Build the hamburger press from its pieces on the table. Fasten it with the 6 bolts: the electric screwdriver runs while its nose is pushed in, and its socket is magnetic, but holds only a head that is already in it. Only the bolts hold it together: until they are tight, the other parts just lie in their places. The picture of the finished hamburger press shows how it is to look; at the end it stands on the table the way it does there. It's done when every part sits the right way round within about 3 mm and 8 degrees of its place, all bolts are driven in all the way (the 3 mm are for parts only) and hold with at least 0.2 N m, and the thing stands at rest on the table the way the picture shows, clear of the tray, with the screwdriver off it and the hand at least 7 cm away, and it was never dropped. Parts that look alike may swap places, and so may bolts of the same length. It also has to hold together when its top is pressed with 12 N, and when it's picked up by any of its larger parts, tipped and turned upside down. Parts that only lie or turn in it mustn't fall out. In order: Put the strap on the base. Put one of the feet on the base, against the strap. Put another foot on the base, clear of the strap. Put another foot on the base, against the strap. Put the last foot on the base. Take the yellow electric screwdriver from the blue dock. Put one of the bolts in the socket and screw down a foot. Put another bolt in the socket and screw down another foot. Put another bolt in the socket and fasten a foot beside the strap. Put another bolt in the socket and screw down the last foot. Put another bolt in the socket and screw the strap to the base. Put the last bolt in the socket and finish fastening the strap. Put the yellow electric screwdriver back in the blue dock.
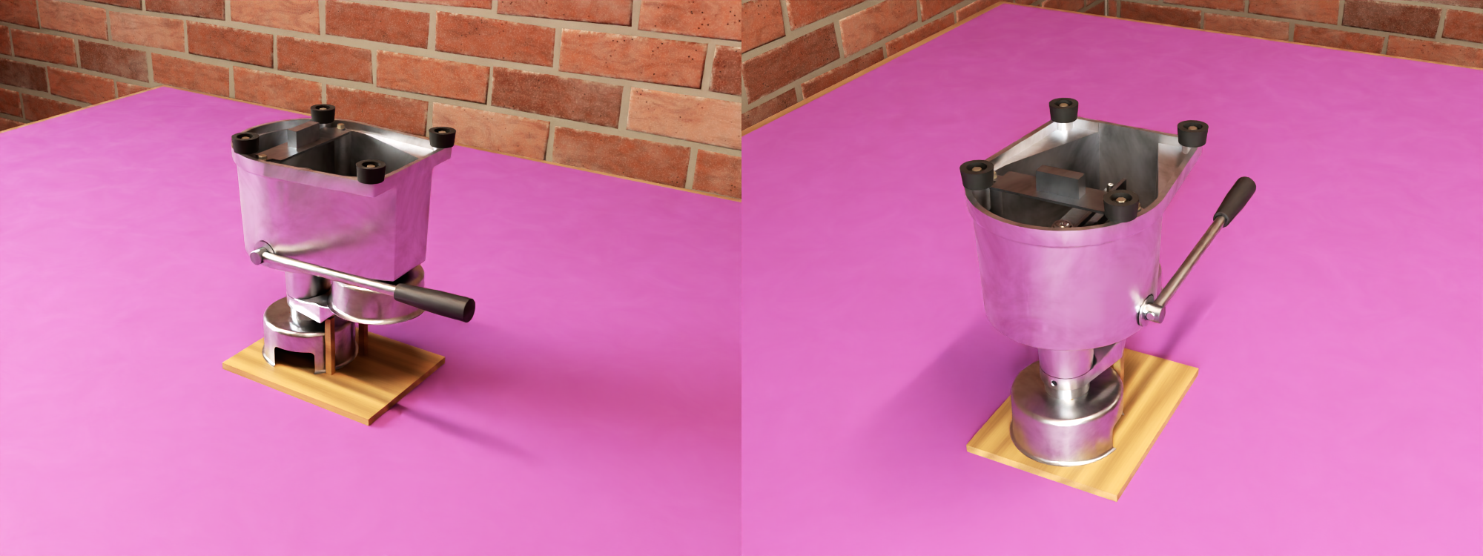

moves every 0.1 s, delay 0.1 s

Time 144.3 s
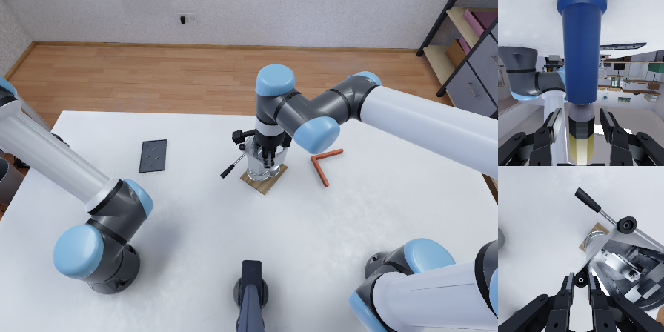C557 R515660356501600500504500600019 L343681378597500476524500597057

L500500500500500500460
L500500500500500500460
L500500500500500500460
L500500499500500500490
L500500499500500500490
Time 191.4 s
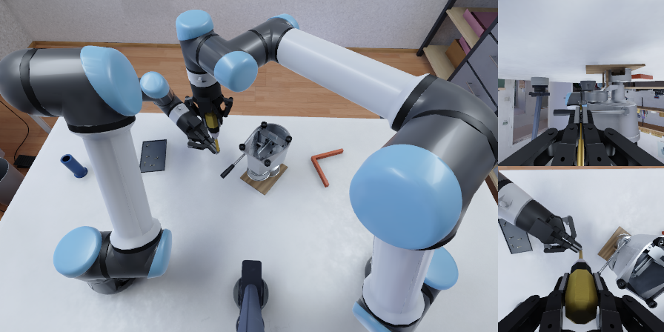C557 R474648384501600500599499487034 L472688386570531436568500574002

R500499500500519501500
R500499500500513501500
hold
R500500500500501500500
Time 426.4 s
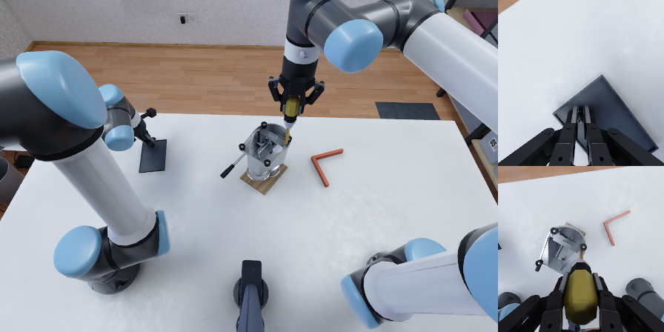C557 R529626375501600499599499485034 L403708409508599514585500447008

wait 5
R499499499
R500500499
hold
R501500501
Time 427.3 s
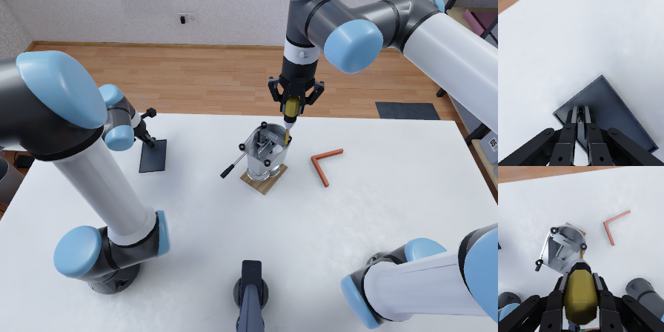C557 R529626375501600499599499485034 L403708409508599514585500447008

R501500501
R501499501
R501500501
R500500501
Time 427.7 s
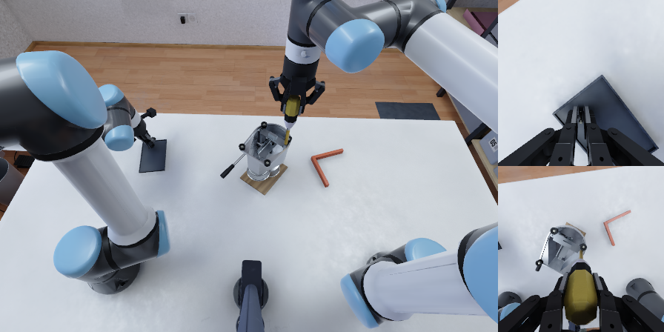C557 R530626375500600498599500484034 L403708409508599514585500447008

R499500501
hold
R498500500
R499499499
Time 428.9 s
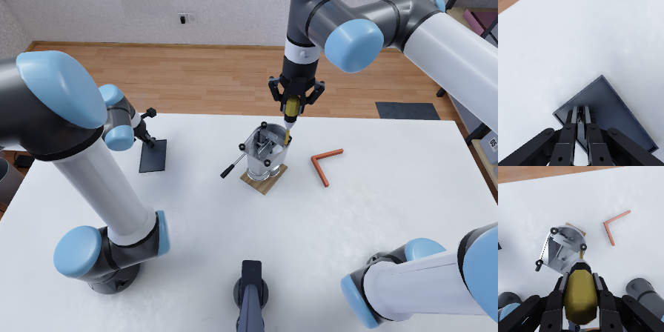C557 R529626375501600498599499485034 L403708409508599514585500447008

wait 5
R500502500
R500503500
R500504500
R500504500
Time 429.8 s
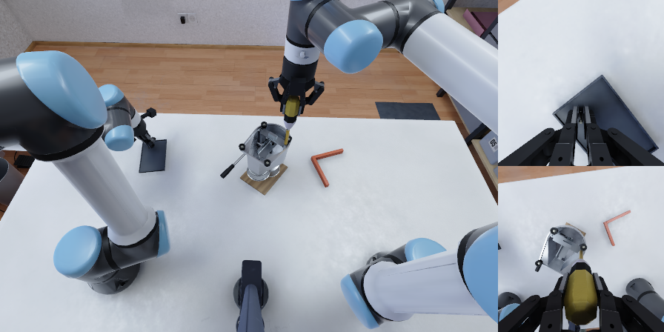C557 R530627375501600498599499485034 L403708409508599514585500447008

hold
R500504500
hold
hold
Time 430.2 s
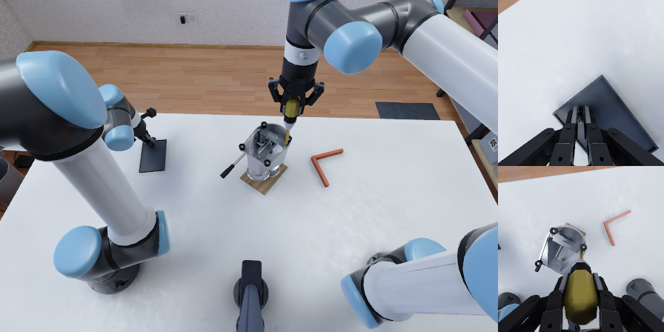C557 R530627375501600498599499485034 L403708409508599514585500447008

R500504500
hold
R500504500
hold
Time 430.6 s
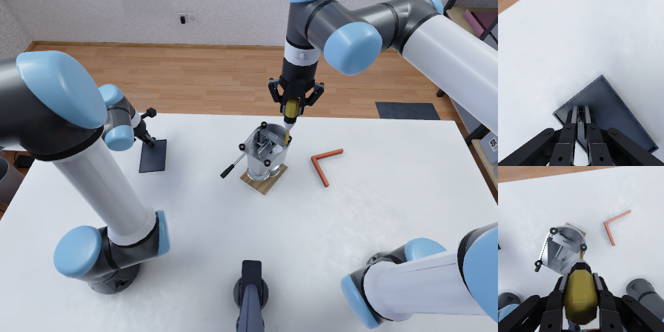C557 R530627375501600498599499485034 L403708409508599514585500447008

R500504500
hold
R500505500
hold
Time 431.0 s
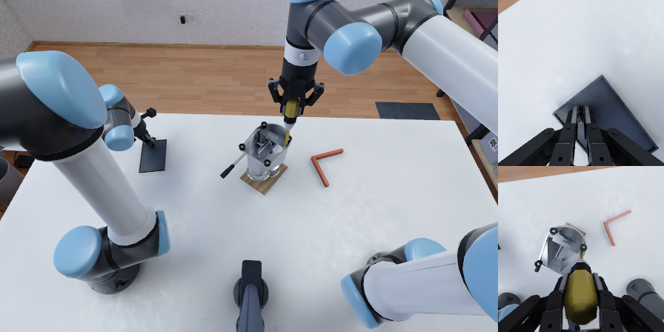C557 R530627375501600498599499485034 L403708409508599514585500447008

hold
R500504500
hold
R500504500
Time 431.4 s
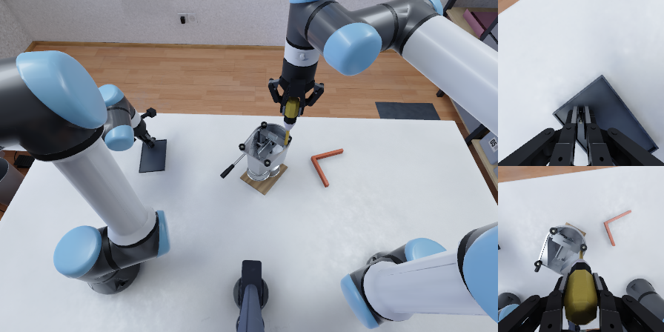C557 R530628375501600498599499485034 L403708409508599514585500447008

hold
R500505500
hold
hold
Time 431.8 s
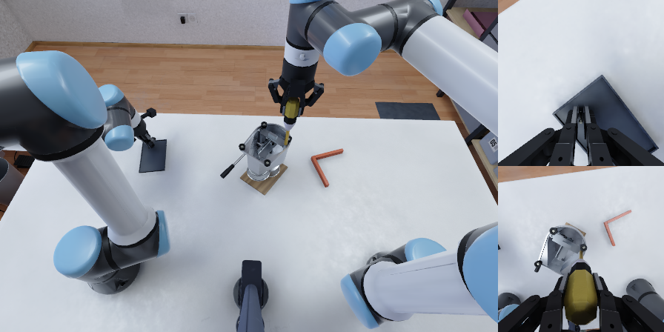C557 R530628375501600498599499485034 L403708409508599514585500447008

hold
hold
hold
hold
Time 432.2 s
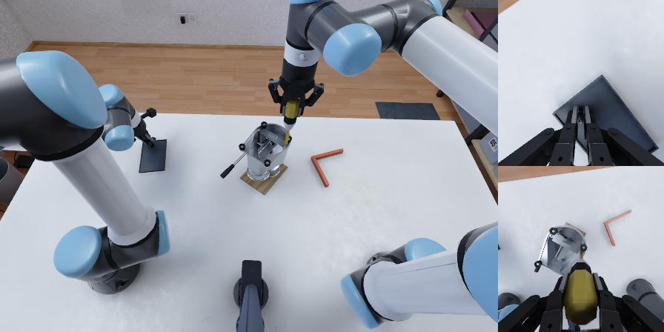C557 R530628375501600498599499485034 L403708409508599514585500447008

hold
hold
R500505500
hold
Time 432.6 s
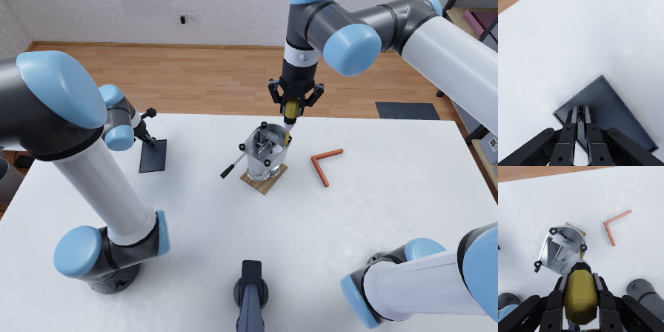C557 R530628375501600498599499485034 L403708409508599514585500447008

hold
hold
hold
hold
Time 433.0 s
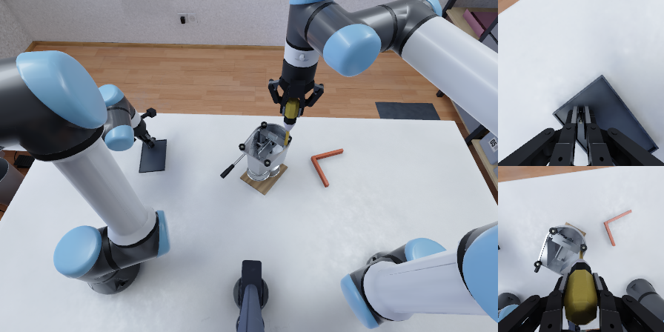C557 R530628375501600498599499485034 L403708409508599514585500447008

hold
hold
hold
R500504500
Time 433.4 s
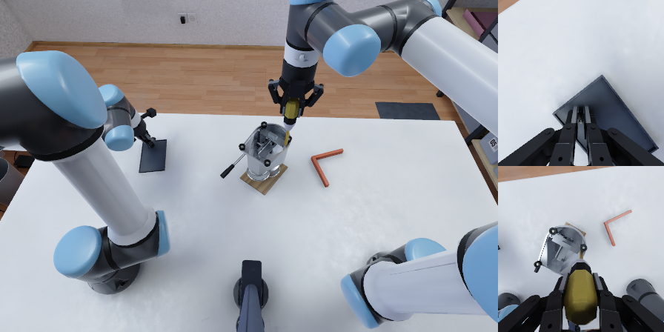C557 R530628375501600498599499485034 L403708409508599514585500447008

R500505500
hold
hold
hold
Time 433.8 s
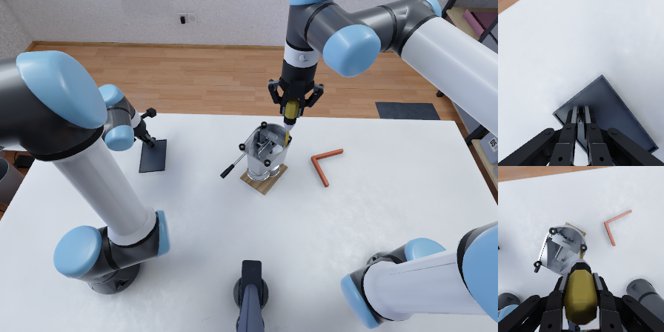C557 R530628375501600498599499485034 L403708409508599514585500447008

hold
hold
hold
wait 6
R500503500 L500501500500500500495
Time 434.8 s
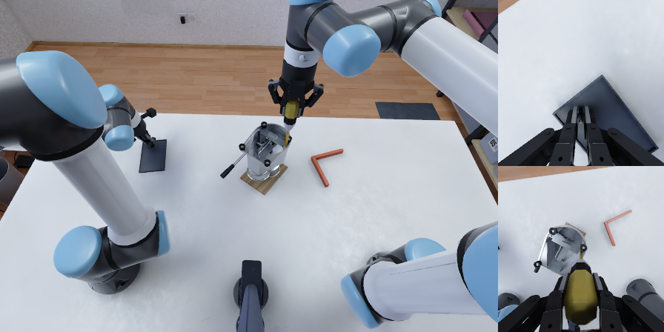C557 R530628375501600498599499485034 L403708409508599514585500447008

R500497499
R500490499
R501483499
R501477500
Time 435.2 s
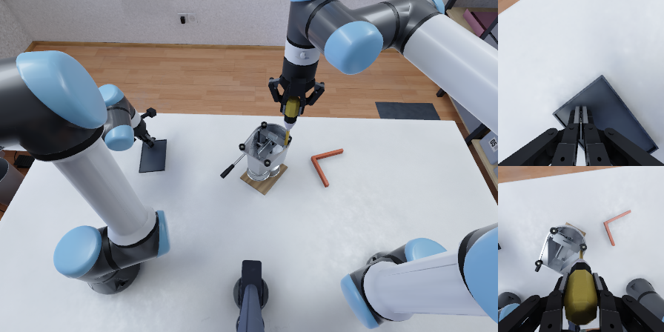C557 R530625375500600498599499485034 L403708409508599514585500447002

R500478501
R500483501
R500491501
R500497500
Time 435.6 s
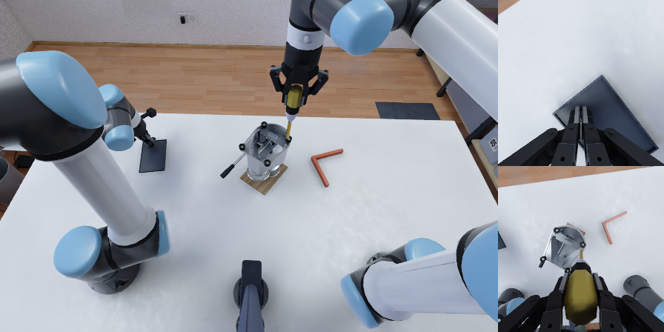C557 R530618375500600498599499484034 L403708409508599514585500447002

hold
hold
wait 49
R497498501 L500498500
R490498502500499500500 L501491499
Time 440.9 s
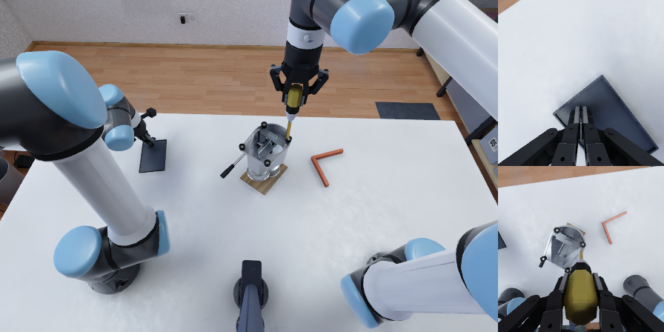C557 R530618375500600498599499485034 L403708409508599513585500447002

R480497503500498500500 L505483498498498499500
R469496505500497500500 L513479497494496495500
R461496507500497500500 L522481494489492491500
R456497508500496500500 L531486490484488487500
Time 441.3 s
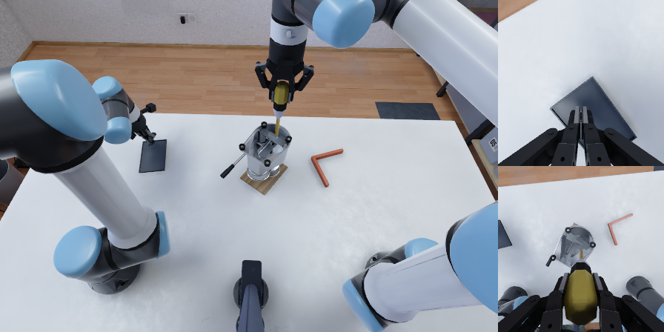C557 R517616377501600498599499488034 L408700407514599506588491453002

R454499508500496501500 L537489488480486485500
R454504507500496501500 L538490488477485485500
R455510507500495501500 L538490489476485487500
R457517508500495500500 L540491488476485489500
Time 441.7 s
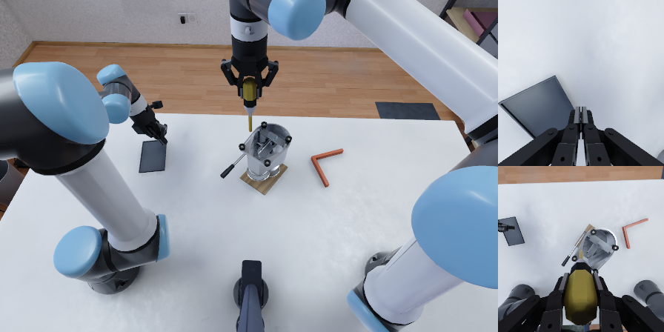C557 R499617380501600499600499494034 L422696402532594485591465476002

R459522508500495501500 L541491487475484491500
R463528506500495501500 L540491486474484492500
R468532504500496501500 L540491486473485493500
R473534504500496501500 L539492488473486494500
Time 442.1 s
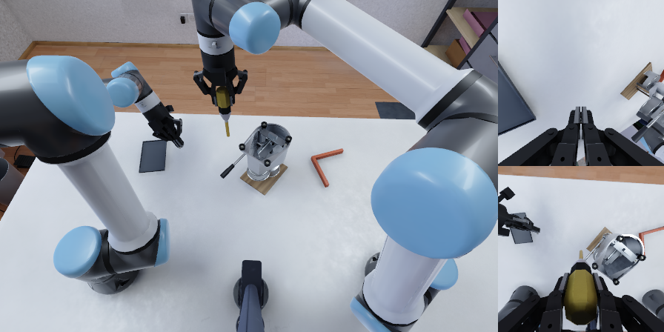C557 R482628383501600498600499502034 L440692396548579463587453512002

R479530505500497501500 L537493489472486496500
R487522503500498500500 L535494489472486498500
R494512501 L533495489472487500500
R498504501501499501500 L532497490472488500500
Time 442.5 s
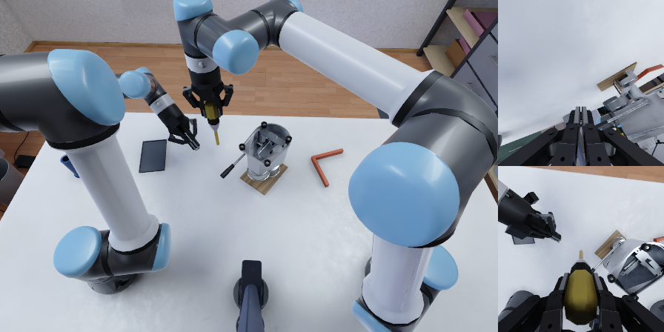C557 R474640385501600498600499505034 L457689391561557444579466551002

L531498492472488501500
R500499500500500500500 L530498492473489503500
R500499500 L525497493476491503500
L518498495482494502500
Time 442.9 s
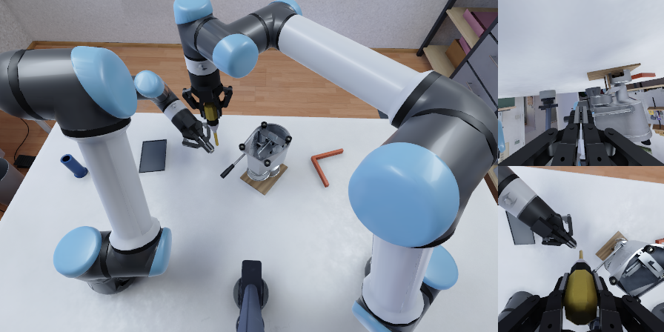C557 R474641385501600499600499506034 L468688387567539437571489569002

L511499497489496501500
hold
L501500500499499499500
hold
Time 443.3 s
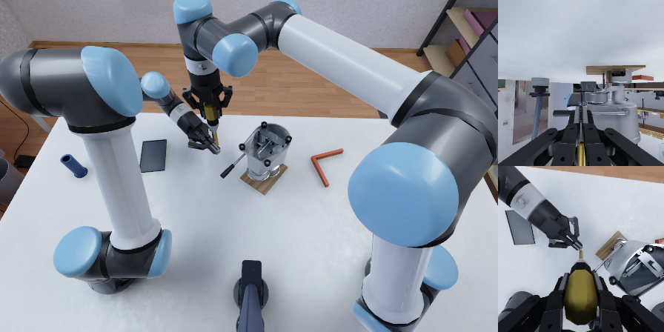C557 R474641385501600499600499506034 L472688386570531435568500573002

hold
hold
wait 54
R500501500
R501506499500501500500
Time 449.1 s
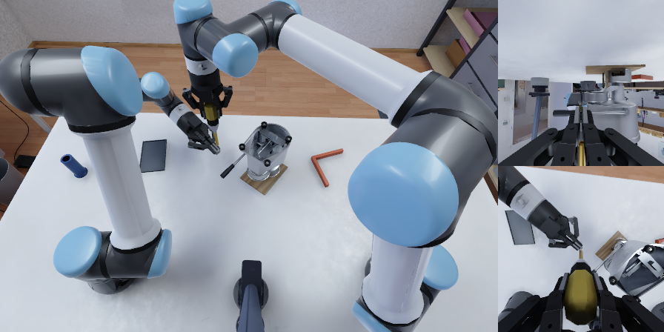C557 R474641385501600499600499506034 L472688386570531436568500574002

R501510498
R500510499500502500500
R500509500500502500500
R500507500500502500500
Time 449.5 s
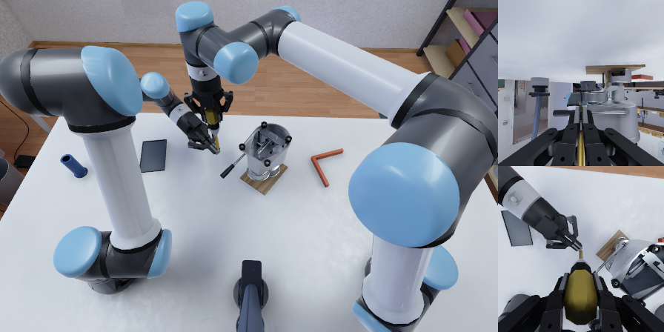C557 R474645384501600498600499504034 L472688386570531436568500574002

R500505500500502500500 L500499500
R500502500
R500501500500501500500
hold
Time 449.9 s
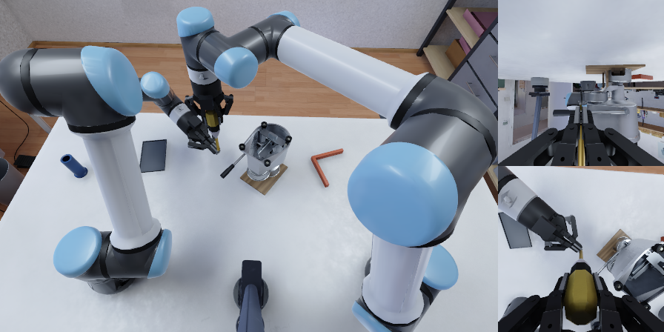C557 R474647384501600498600499501034 L472688386570531436568500574002

R500500500
hold
R500500500
hold
R500500500500499500500
R499500500500497500500
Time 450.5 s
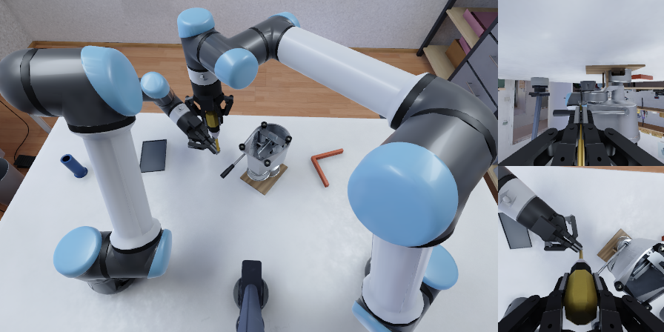C557 R474648384501600498600499501034 L472688386570531436568500574002

R498499500500494500500
R499499499500493500500
R500499498
R501499498500504501500
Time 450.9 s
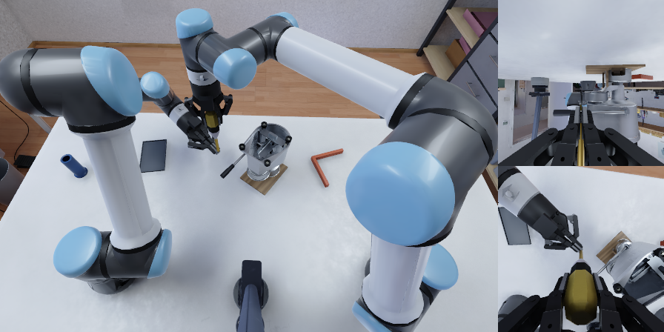C557 R474648384501600498600499508034 L472688386570531436568500574002

R502499499500511501500
R502499500499514500500
R502499502499510500500
R501499502499499500500
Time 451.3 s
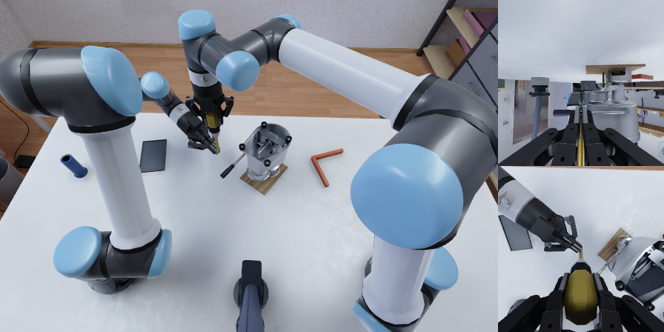C557 R474648384500600499600500496034 L472688386570531436568500574002

R500499502500489500500
R498499502501485499500
R498499501501485499500
R498499500501486500500
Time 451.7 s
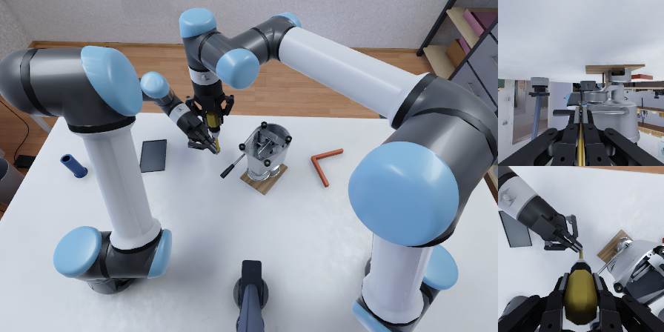C557 R474648385501600498600499509034 L472688386570531436568500574002

R499499499
R500499499501505500500 L500500500
R501499500501514500500
R501499500500518500500
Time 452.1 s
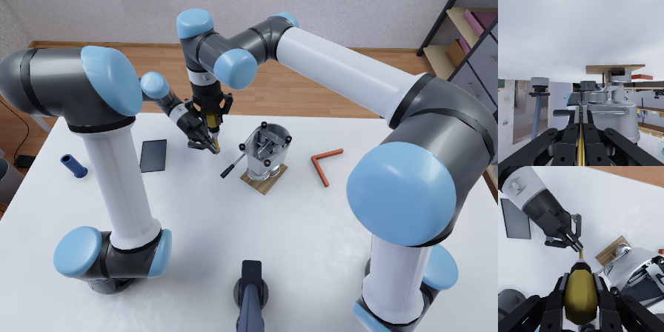C557 R474648384501600499599499514034 L472688386570531436568500574002

R501499500500518500500
R501500500500516500500
R501500500500512500500
R501500500500506500500
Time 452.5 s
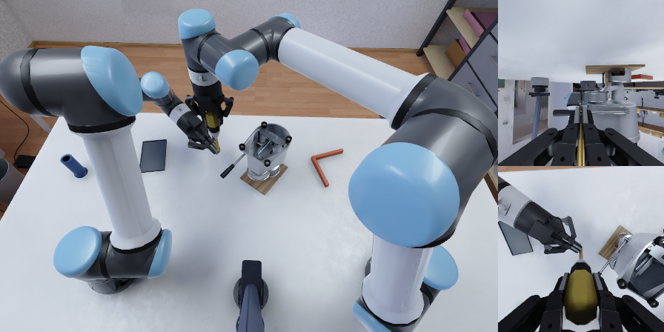C557 R474648384500600499599500486034 L472688386570531436568500574002

hold
hold
R500499500500500499500
hold
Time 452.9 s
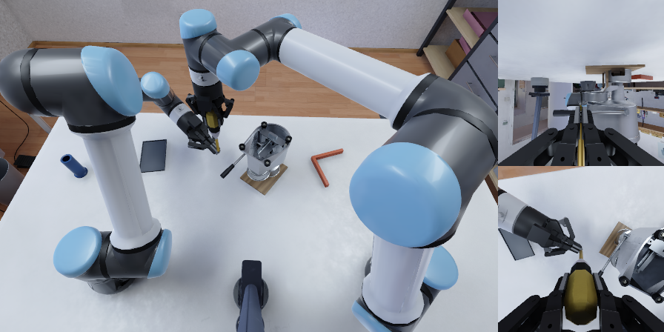C557 R474648384500600498599500483034 L472688386570531436568500574002

hold
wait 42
L500500500500500500507
hold
hold
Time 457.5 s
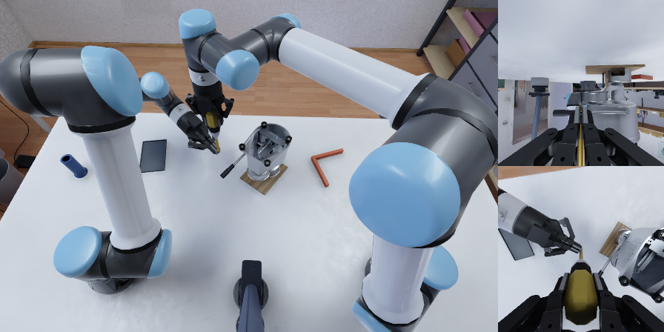C557 R475648384500600499599499483034 L472688386570531436568500574015

hold
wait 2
R500498500 L499500501
R500491500 L494500505
R501484501 L487498509501501501527
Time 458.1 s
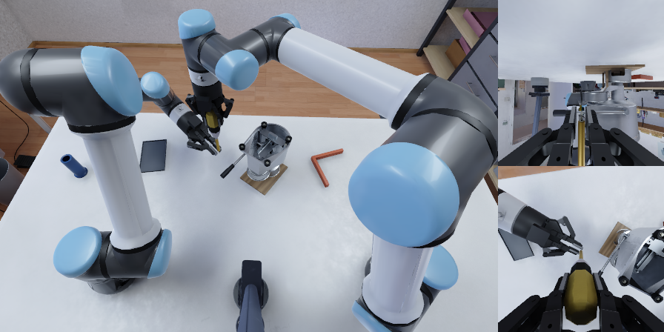C557 R475648384501600499599499483034 L472688386570531436568500574013

R505478501 L482492510505503503500
R511474500 L480484508510506506500
R518467502 L478474503517510511500
R523463504 L477467499522513514500
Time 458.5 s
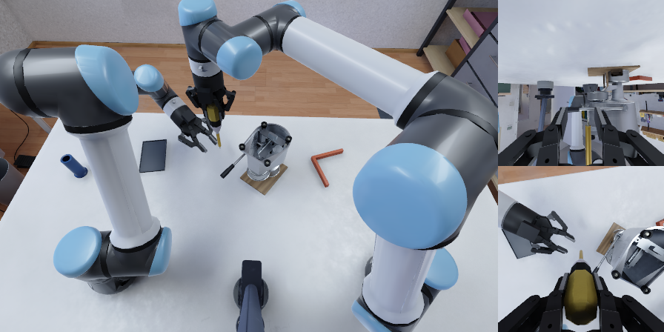C557 R478638384501600499599499483034 L464683390564542435572497569040

R528462505 L477462497524513516500
R532462505 L476461497523511517500
R536466506 L474458498523509517500
R538472508 L473459498523507517500
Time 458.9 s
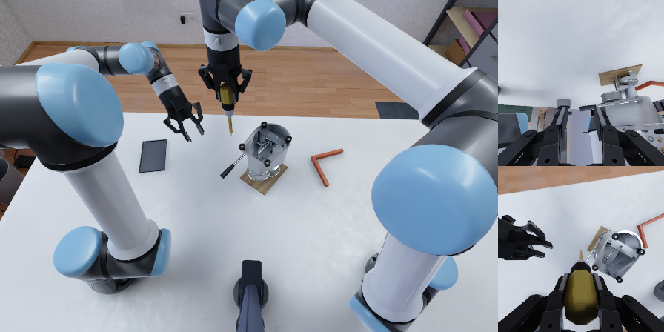C557 R489624386500600499599499483034 L455669389543571444583493556040

R540481509 L472465497525506518500
R538487508 L472472497526504519500
R528494506 L474481498525502518500
R519498503 L476486498523501516500
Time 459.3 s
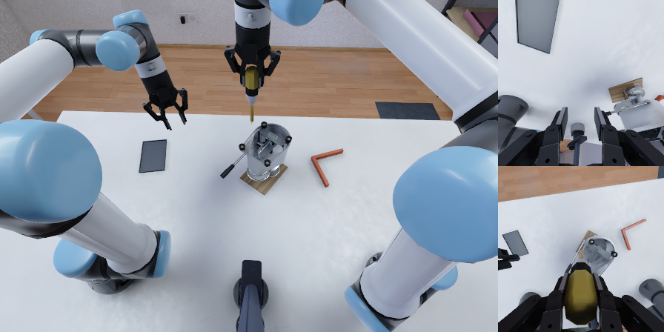C557 R507615390500600498599500483034 L441653389515596476588497547040

R509500501 L482493499518500513500
L487497499513499509500
hold
L498500500503500502500
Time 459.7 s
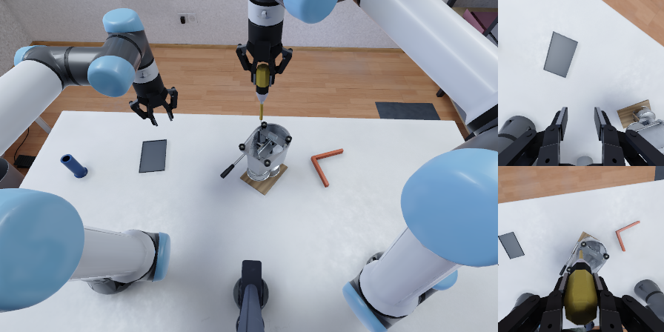C557 R510615390500600498599499483034 L434650388501600498588500547040

L500500500
hold
hold
hold
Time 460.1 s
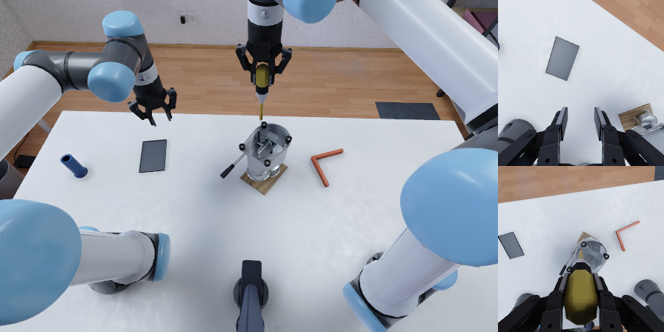C557 R510615390501600498599499483034 L434650388499600501588500547040

hold
hold
hold
hold
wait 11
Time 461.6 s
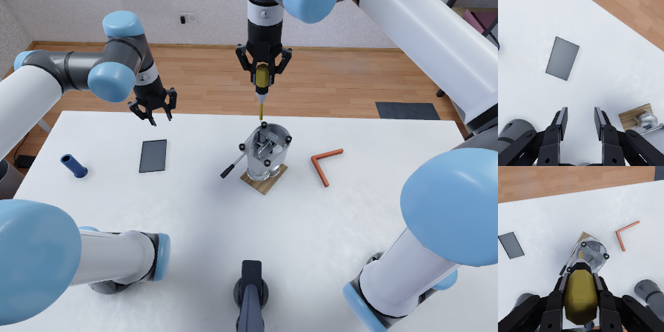C557 R510615390501600498599499483034 L434650388499600501588500547040

hold
hold
hold
hold
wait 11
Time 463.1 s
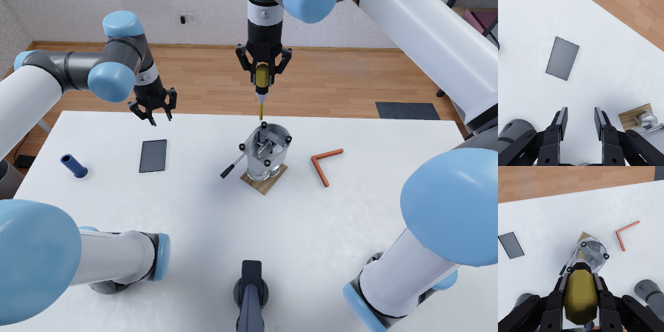C557 R510615390501600498599499483034 L434650388499600501588500547040

hold
hold
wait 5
R500501500
R501508500
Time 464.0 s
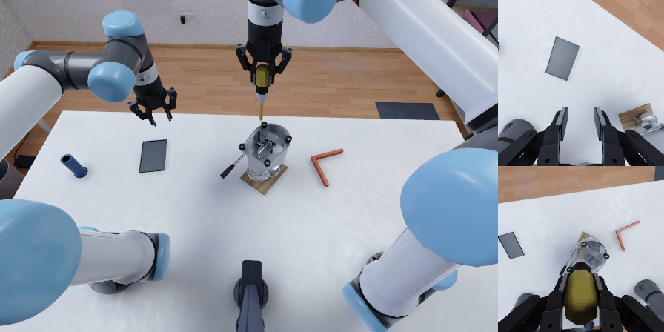C557 R510615390501600498599499483034 L434650388499600501588500547040

R501514500
R500516500
R500514499
R500509500
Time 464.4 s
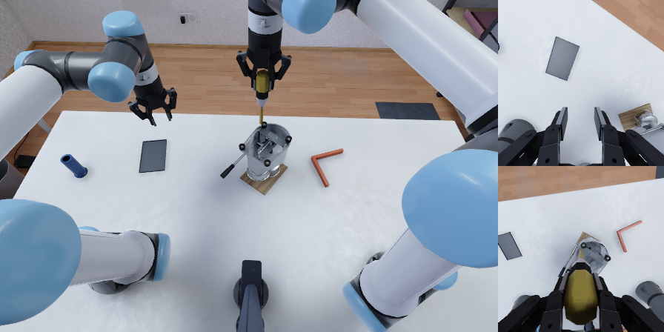C557 R510620390501600498599499483034 L434650388499600501588500547040

R500504500
R500502500
R500501500
R500502500
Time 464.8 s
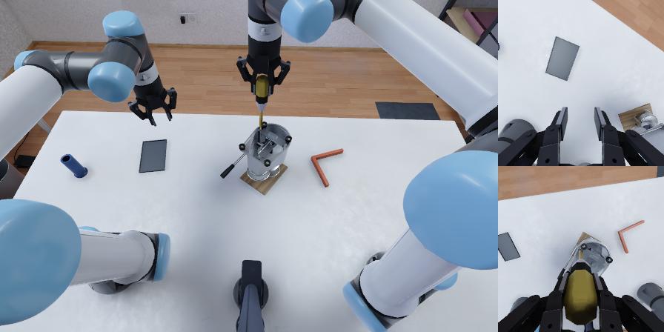C557 R510624390501600498599499483034 L434650388499600501588500547040

R500502500
R500501500
hold
hold
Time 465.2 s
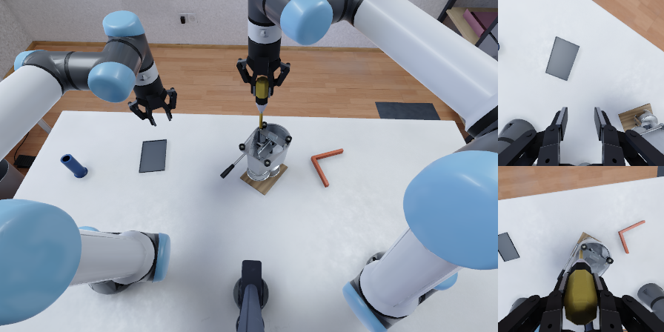C557 R510625390501600498599499483034 L434650388499600501588500547040

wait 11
R500501500
R500503500
R500503500
R500502500
